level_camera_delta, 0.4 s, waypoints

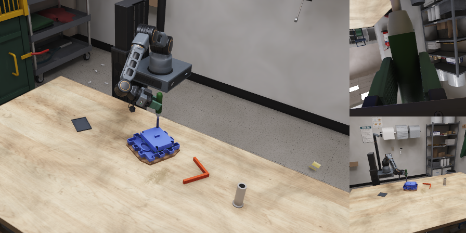R -5 1003 1618, 91 42 0, -1 0 100, 30. Base. Camera 1964, 4 55 83, 100 -8 0

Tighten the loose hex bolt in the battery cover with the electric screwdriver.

R500493500500500500470 B500500500
